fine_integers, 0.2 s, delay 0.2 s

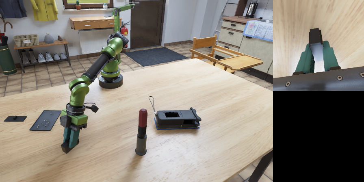R 90 -600 63, -10 -37 -92, 96 -28 1, 23. Camera 453 -982 584, -22 83 -52, 96 28 3
8996,-59980,6307,22914,17159,-4517,2253

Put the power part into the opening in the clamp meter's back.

15766,-53830,6407,19394,21657,-1552,0
